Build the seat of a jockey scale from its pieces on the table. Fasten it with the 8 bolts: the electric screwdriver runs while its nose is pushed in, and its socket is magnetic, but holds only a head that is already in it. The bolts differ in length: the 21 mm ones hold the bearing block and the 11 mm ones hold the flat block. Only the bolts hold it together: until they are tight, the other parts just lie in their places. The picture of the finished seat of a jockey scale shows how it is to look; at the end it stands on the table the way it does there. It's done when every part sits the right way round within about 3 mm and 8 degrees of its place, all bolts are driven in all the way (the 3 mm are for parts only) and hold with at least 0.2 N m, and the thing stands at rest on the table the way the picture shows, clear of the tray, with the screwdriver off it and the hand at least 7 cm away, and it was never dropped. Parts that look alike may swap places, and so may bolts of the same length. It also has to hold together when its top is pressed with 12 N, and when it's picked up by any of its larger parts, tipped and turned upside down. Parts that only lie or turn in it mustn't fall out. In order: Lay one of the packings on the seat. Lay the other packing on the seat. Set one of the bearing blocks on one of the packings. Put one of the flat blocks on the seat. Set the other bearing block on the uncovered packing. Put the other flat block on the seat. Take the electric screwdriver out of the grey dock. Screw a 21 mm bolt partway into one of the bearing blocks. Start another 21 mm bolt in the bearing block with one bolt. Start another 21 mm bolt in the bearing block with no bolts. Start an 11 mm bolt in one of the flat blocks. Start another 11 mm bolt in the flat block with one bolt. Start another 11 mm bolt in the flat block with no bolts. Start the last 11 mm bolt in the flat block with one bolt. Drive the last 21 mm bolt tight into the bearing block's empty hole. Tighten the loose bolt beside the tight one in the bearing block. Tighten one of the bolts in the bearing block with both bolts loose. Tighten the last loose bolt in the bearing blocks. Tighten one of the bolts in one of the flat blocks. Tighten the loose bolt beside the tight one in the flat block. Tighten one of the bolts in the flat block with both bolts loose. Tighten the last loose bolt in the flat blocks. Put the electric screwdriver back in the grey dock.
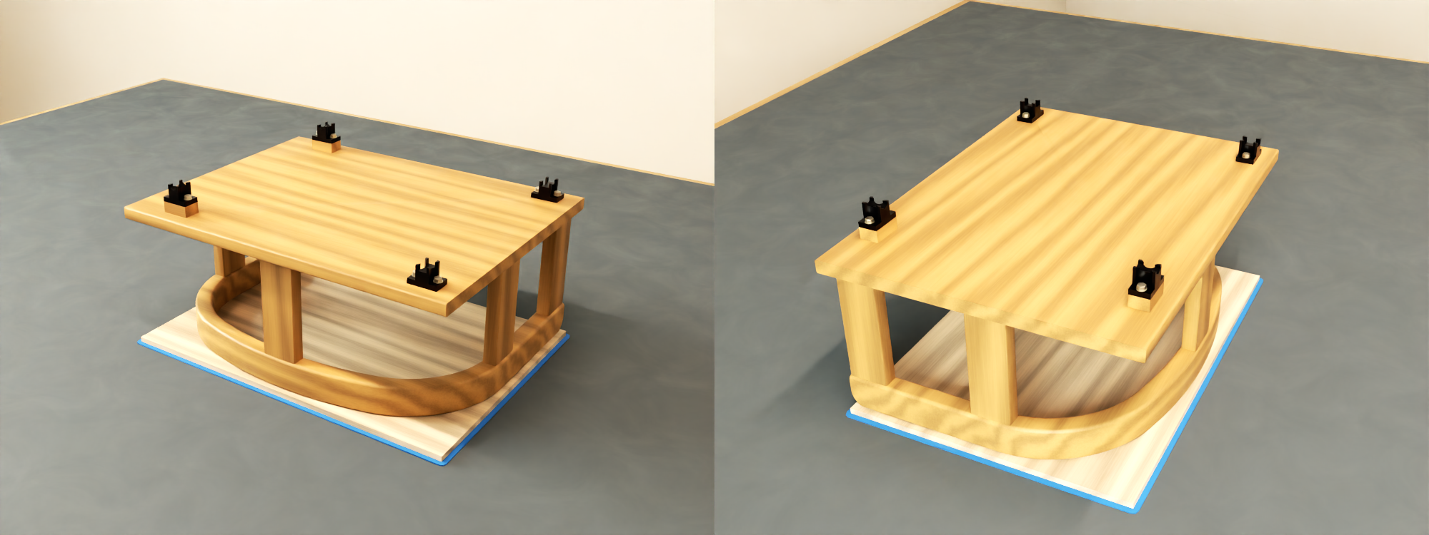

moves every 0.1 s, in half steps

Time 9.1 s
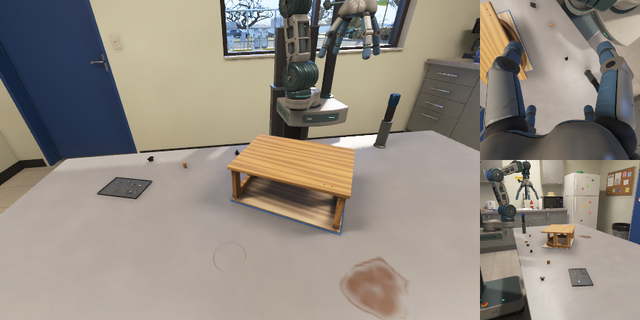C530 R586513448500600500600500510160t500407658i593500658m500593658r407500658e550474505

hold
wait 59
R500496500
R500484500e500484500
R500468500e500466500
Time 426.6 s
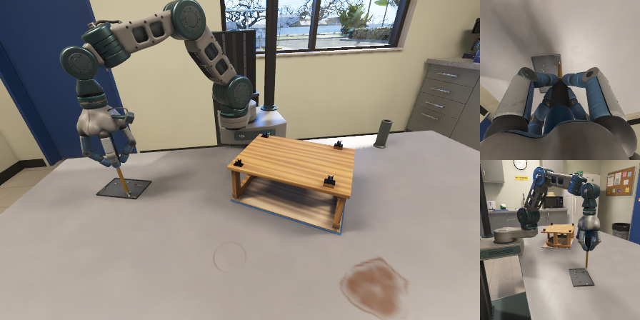C530 R403573386499600500413499450018t500481655i519500655m500519655r481500655e458488428

hold
hold
hold
hold
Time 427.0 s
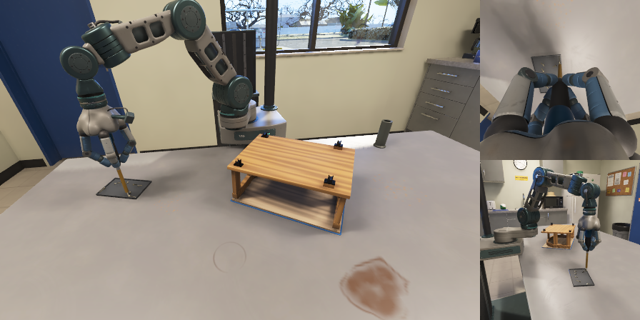C530 R403573386499600500413499450018t500481655i519500655m500519655r481500655e458488428

hold
Re488498503
hold
R502504501
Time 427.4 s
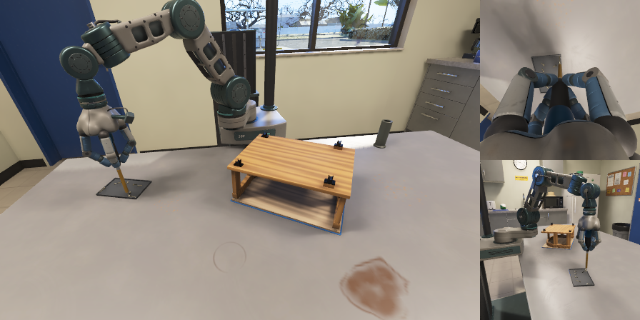C530 R403573386499600500413499450018t500481655i519500655m500519655r481500655e457487429

hold
R502506499
hold
hold
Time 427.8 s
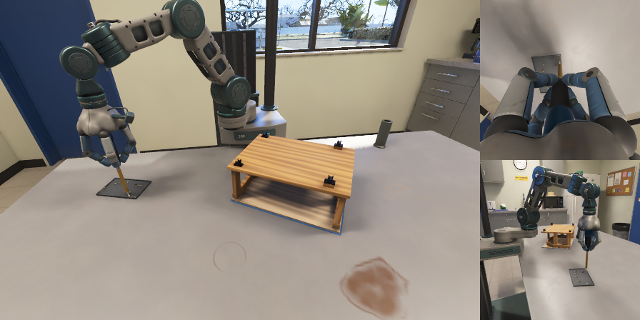C530 R403573386499600500413499450018t500481655i519500655m500519655r481500655e457487429

R502504499
hold
hold
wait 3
R504508501
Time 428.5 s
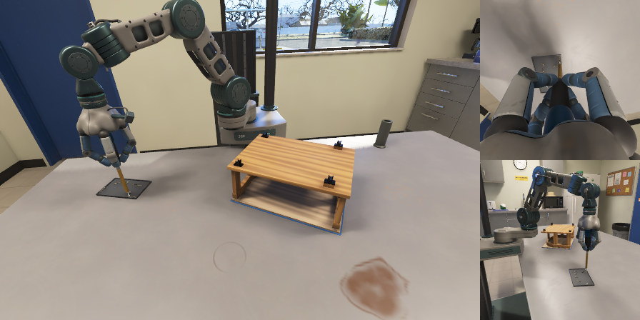C530 R403573386499600500413499450018t500481655i519500655m500519655r481500655e457487429

R507510502
R506510500
hold
hold
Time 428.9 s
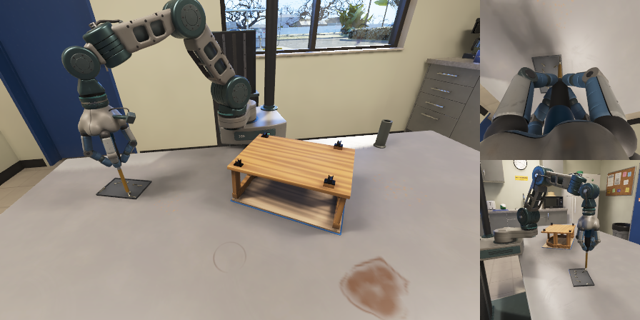C530 R403573386499600500413499450018t500481655i519500655m500519655r481500655e458487429

hold
hold
hold
hold
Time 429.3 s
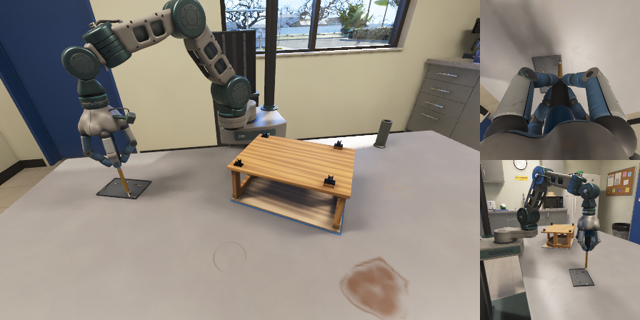C530 R403573386499600500413499450018t500481655i519500655m500519655r481500655e458487429

hold
hold
hold
hold
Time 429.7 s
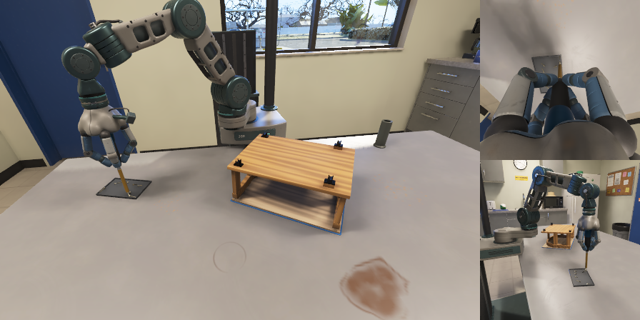C530 R403573386499600500413499450018t500481655i519500655m500519655r481500655e458487429

hold
hold
hold
hold
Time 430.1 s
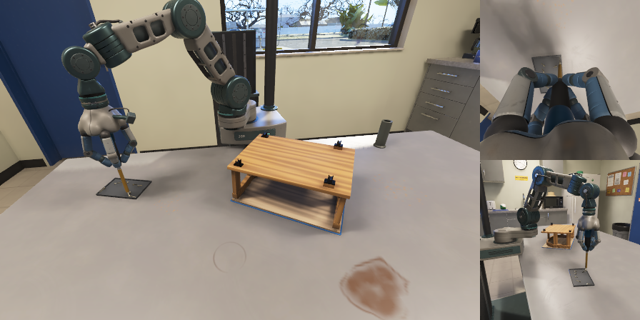C530 R403573386499600500413499450019t500481655i519500655m500519655r481500655e458487429

hold
R501508504501498496500
R500508506501492496500
R490506524501474496500
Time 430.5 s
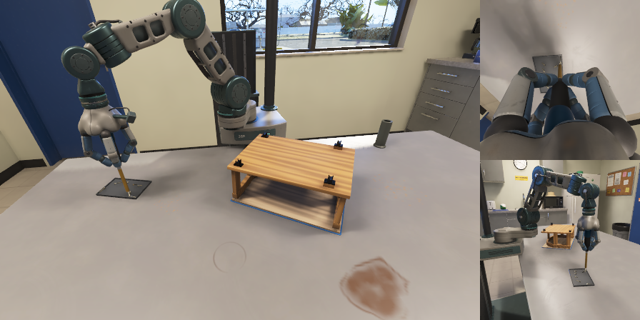C530 R403573387499600500415499447019t500481655i519500655m500519655r481500655e457487429

R479504545501452496500
R470506558501442498500
R470508556503440497500
R478508539503458497500
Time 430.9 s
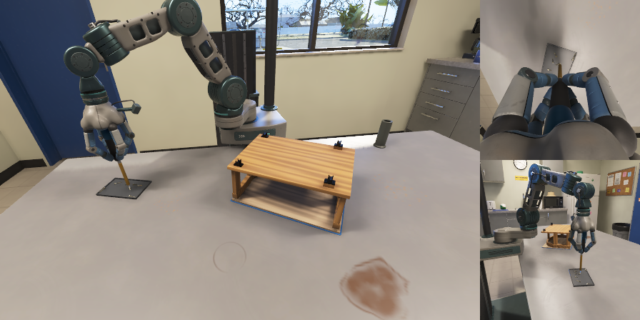C530 R398573397501600500443500418019t500481655i519500655m500519655r481500655e454485434

R489510520502480499500
R496510507
R501510502
hold
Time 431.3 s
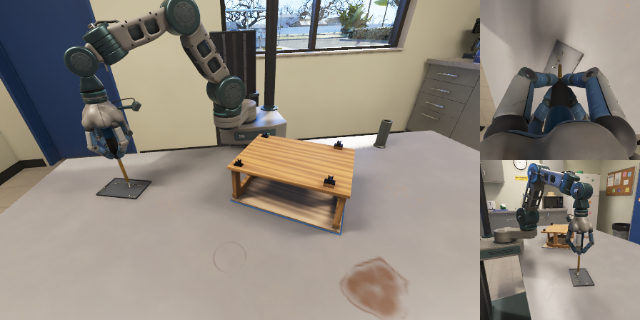C530 R396573399501600500451500413018t500481655i519500655m500519655r481500655e453485435

hold
hold
hold
hold
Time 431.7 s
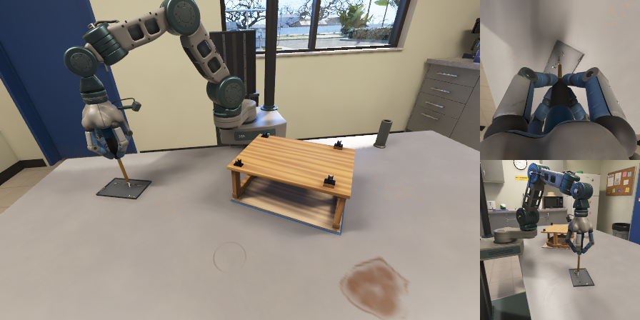C530 R396573399501600500451501413018t500481655i519500655m500519655r481500655e453485435

hold
hold
hold
hold
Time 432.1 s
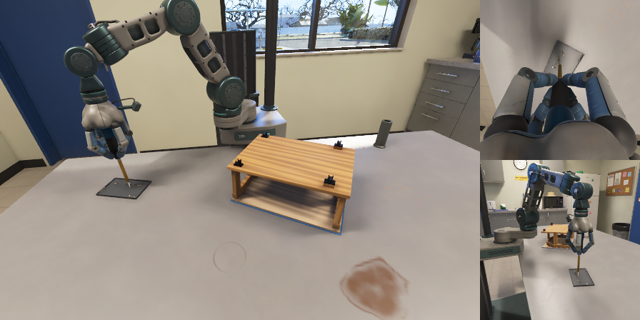C530 R397573399500600500451501413018t500481655i519500655m500519655r481500655e454485435

hold
hold
hold
hold
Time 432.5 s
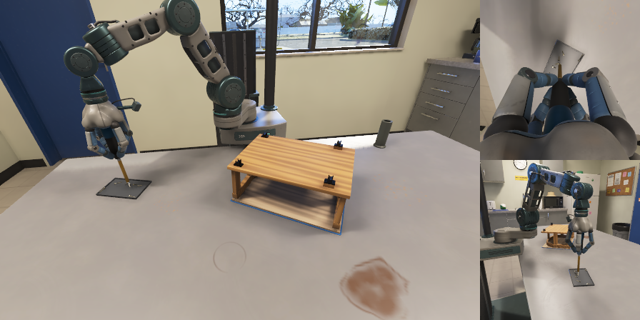C530 R397573399500600500451501413019t500481655i519500655m500519655r481500655e454485435

hold
hold
hold
hold
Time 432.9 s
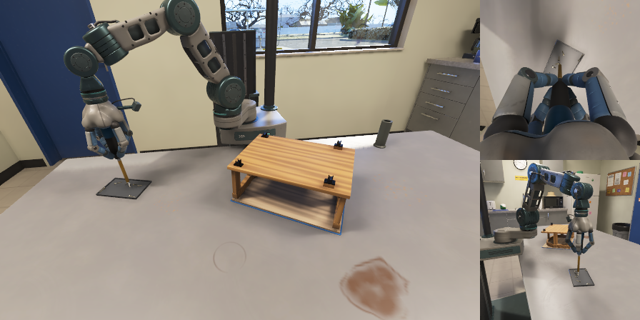C530 R397573399500600500451501413019t500481655i519500655m500519655r481500655e454485435

hold
hold
hold
hold
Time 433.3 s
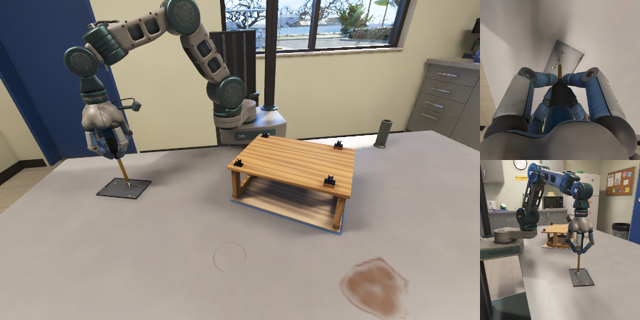C530 R397573399500600500451501413019t500481655i519500655m500519655r481500655e454485435

hold
hold
hold
hold
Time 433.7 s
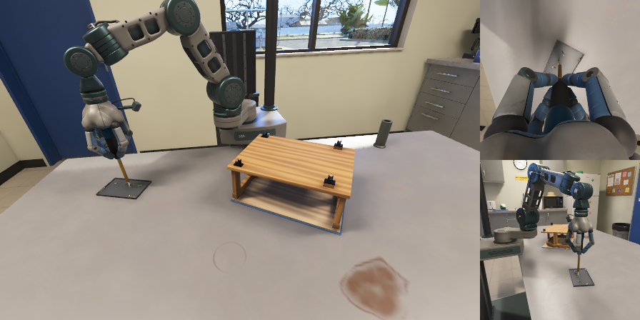C530 R397573399500600500451501413019t500481655i519500655m500519655r481500655e454485435

hold
hold
hold
hold
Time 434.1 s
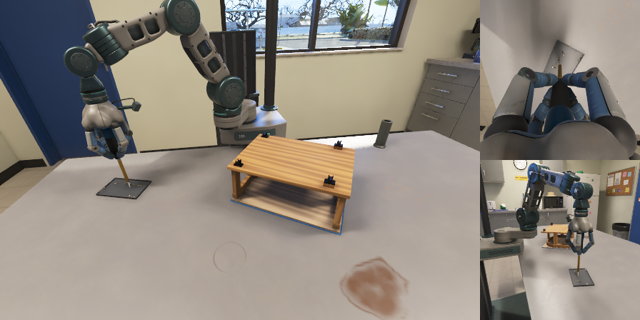C530 R397573399500600500451501413019t500481655i519500655m500519655r481500655e454485435

hold
hold
hold
hold
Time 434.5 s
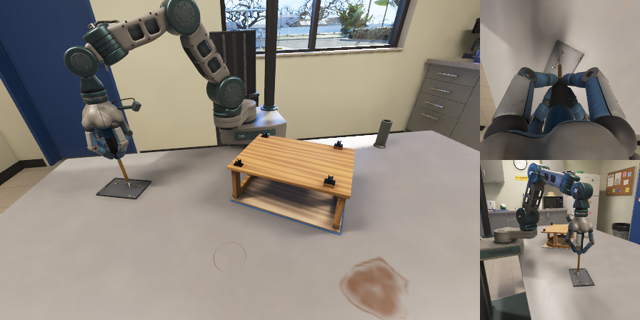C530 R397573399500600500451501413019t500481655i519500655m500519655r481500655e454485435

hold
hold
R502510501
R507510504
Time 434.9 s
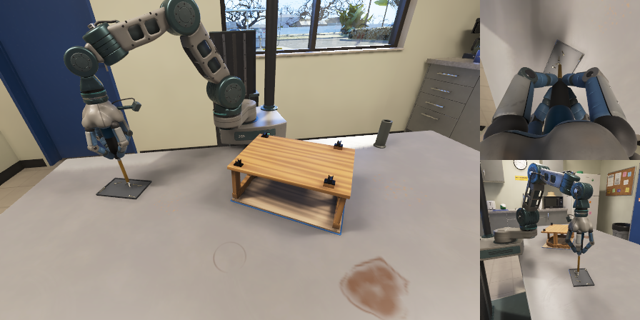C530 R397573399500600500451501413019t500481655i519500655m500519655r481500655e454485435

R512512505
R517516508
R519520507
R514522505
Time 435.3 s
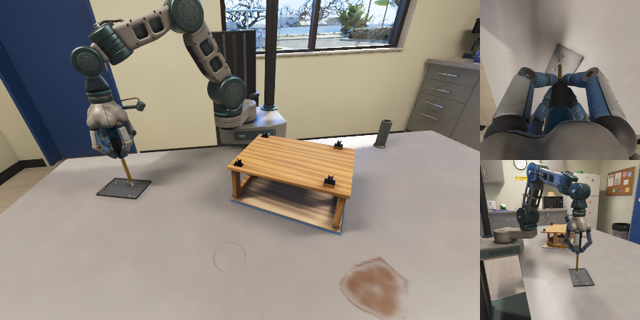C530 R399573401500600500451500413019t500481655i519500655m500519655r481500655e456483436

R509524502
R502524501503502495500
hold
hold
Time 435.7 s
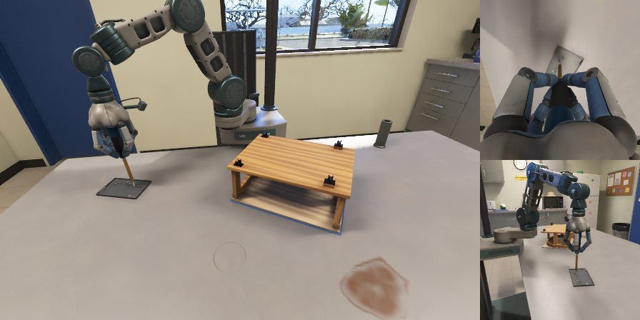C530 R400573401500600500451500413019t500481655i519500655m500519655r481500655e457483436

hold
hold
R502518501
R502512501
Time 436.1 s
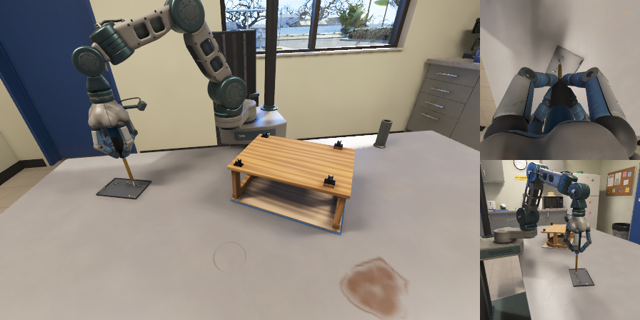C530 R400573401500600500451500413019t500481655i519500655m500519655r481500655e457483436

R502508499
R502506499
R500504500
hold
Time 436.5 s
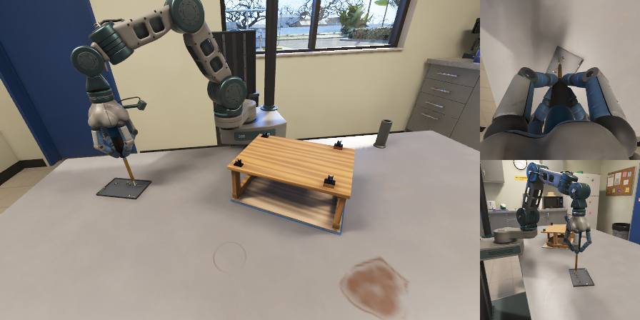C530 R400573401501600501451501413019t500481655i519500655m500519655r481500655e457483436

R500506500
hold
R500504500
R500504500
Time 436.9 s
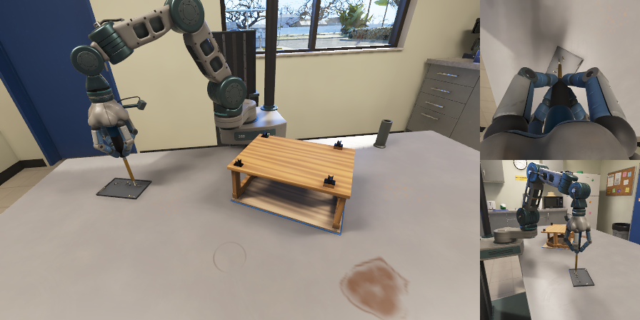C530 R400573401501600501451501413019t500481655i519500655m500519655r481500655e457483436

R500504500
hold
hold
hold
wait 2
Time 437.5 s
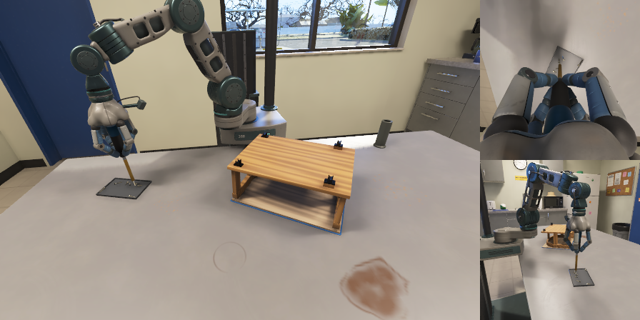C530 R400573401501600501451501413019t500481655i519500655m500519655r481500655e457483436

Re493496504
hold
hold
R500504500
hold
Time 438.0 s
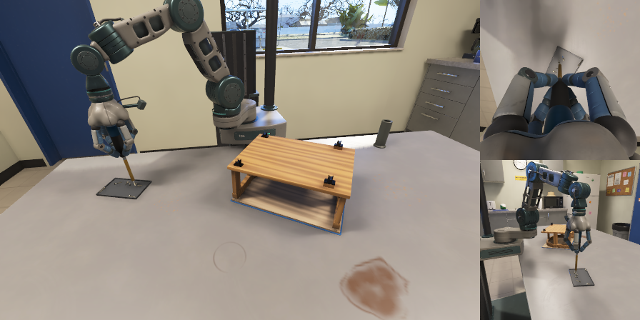C530 R400573401501600501451501413019t500481655i519500655m500519655r481500655e456482437

hold
hold
R500502500
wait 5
R501506502
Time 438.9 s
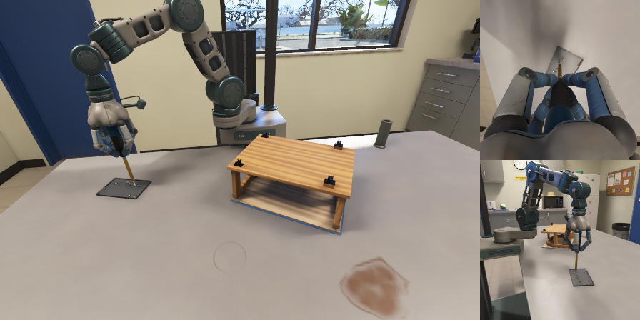C530 R400572401501600501451501413019t500481655i519500655m500519655r481500655e456482437

R499510502
R499510502
hold
hold
